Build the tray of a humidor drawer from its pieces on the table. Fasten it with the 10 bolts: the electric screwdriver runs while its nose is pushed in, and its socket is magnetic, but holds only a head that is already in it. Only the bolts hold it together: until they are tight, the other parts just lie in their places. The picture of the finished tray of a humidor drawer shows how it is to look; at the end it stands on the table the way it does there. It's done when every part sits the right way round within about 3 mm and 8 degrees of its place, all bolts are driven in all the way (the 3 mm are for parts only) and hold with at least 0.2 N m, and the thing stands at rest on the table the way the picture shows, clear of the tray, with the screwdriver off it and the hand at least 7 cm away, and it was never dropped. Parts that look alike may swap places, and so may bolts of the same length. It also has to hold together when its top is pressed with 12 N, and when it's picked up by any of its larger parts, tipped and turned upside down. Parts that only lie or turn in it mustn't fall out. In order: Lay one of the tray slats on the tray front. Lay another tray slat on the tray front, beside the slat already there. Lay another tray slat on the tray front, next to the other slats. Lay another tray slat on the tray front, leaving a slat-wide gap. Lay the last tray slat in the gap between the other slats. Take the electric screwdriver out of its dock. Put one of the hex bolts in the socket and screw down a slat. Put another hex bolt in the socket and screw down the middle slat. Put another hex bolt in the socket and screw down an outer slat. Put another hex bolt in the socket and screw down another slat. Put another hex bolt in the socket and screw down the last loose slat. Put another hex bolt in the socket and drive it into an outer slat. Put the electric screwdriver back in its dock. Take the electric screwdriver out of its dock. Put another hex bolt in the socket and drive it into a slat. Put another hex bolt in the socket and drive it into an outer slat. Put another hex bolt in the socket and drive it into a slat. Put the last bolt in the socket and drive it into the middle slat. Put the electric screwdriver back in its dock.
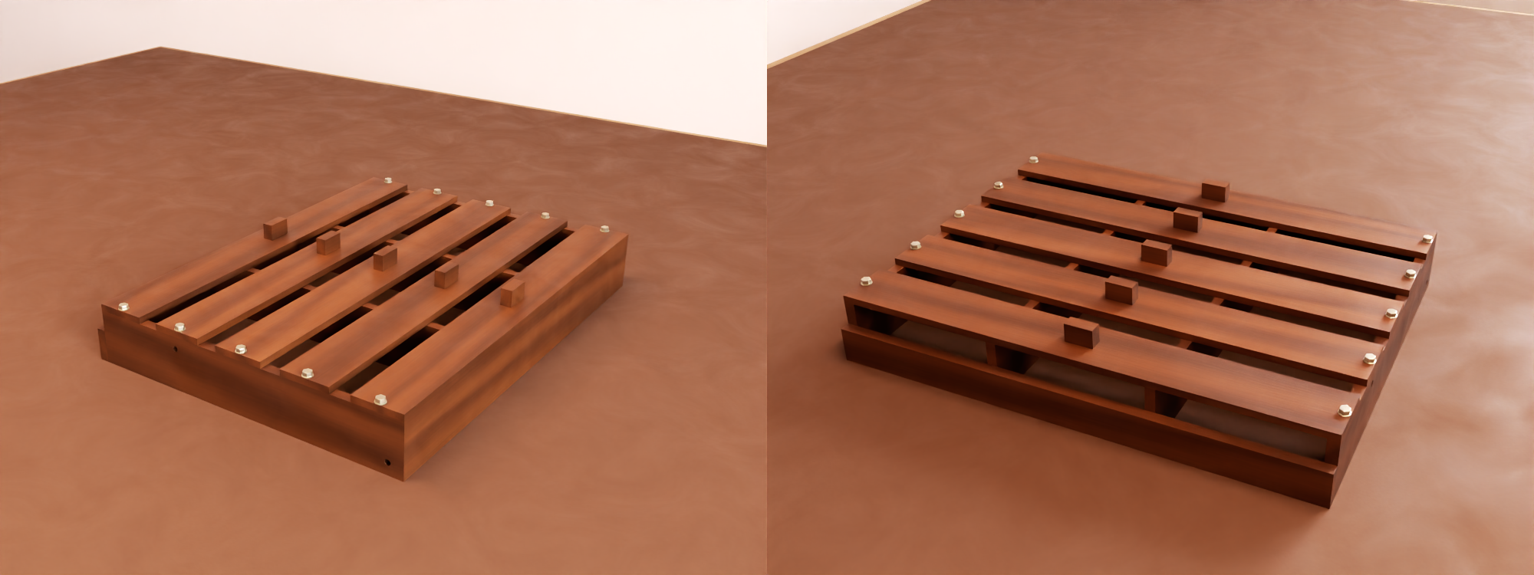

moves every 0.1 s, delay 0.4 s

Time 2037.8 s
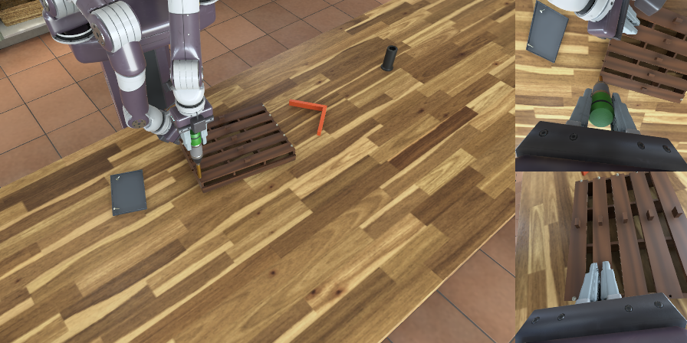C551 R454741484558574535552500414008e424629460 L460706445497600504586500551033e460601493

hold
hold
hold
hold
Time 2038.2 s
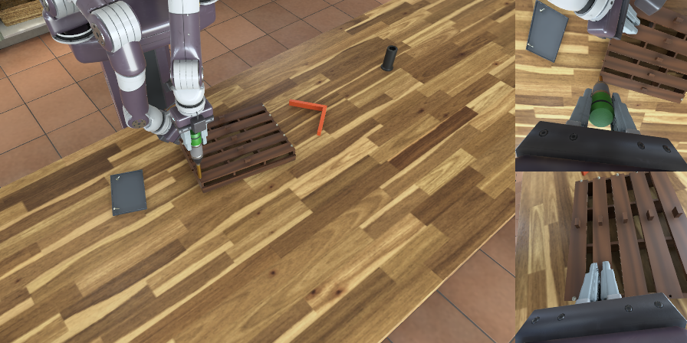C551 R454741484558574535552500414008e424629460 L460706445497600503586501551033e460601493

hold
hold
hold
hold
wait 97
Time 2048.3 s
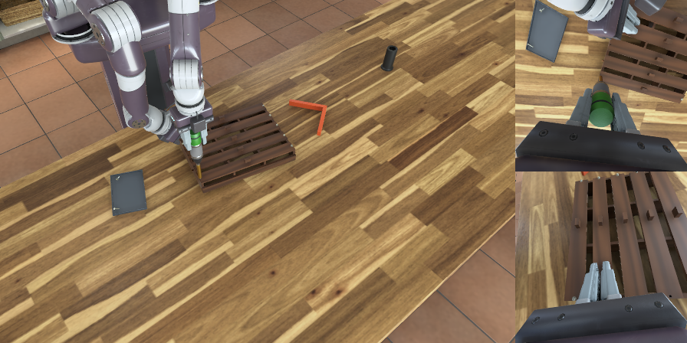C551 R454741484558574535552500414008e424629460 L460706445497600503586500551033e460601493

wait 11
R500502501 L500500500
R500503501 L500502500
hold
L501503501
L500503501
hold
hold
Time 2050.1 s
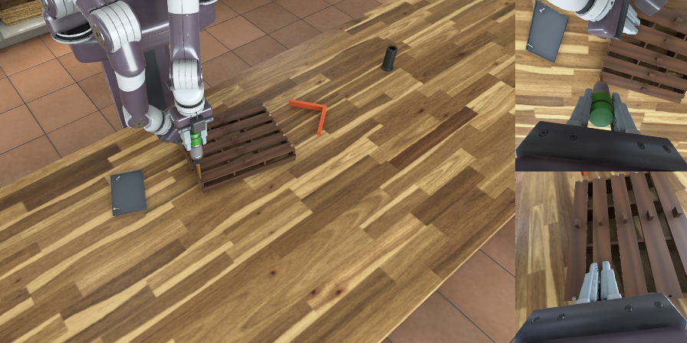C551 R454741484558574535552500414008e424629460 L460706445497600504586500551033e460601492

L500502500
hold
hold
hold
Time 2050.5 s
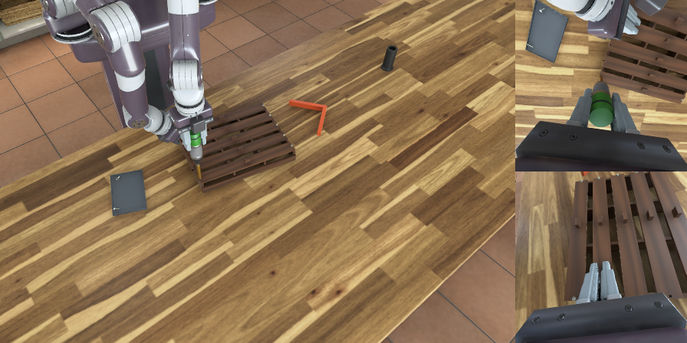C551 R454741484558574535552500414008e424629459 L460707445498600503586500551033e460601492

hold
L500503501
hold
hold
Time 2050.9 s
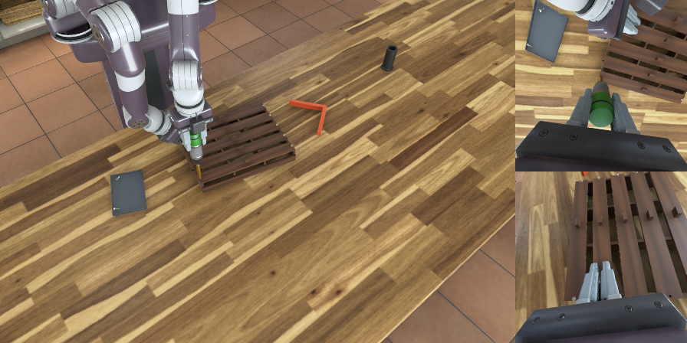C551 R454741484558574535552500414008e424629459 L460707445498600504586500551033e460602492

hold
hold
hold
hold
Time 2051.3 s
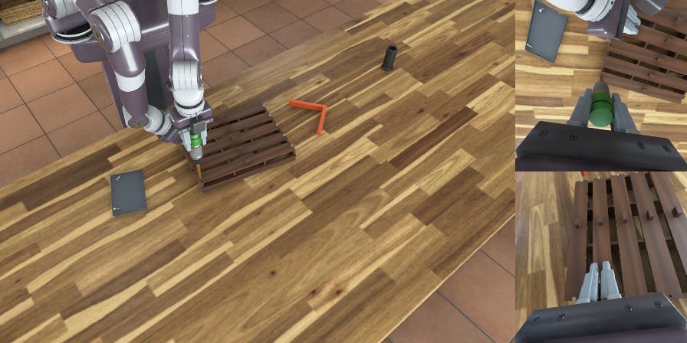C551 R454741484558574535552500414008e424629459 L460707445498600504586500551033e460602492

hold
hold
hold
hold
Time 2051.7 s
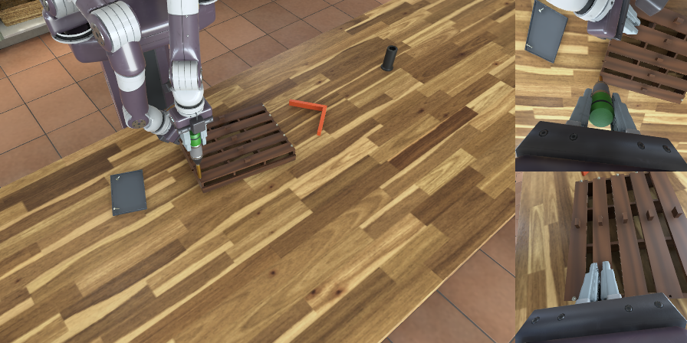C551 R454741484558574535552500414008e424629459 L460707445498600504586500551033e460602492

hold
hold
hold
hold
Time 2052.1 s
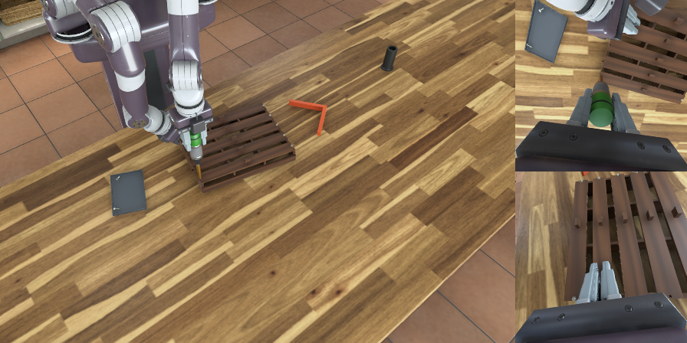C551 R454741484558574535552500414008e424629459 L460707445498600504586500551033e460602492

hold
hold
hold
hold
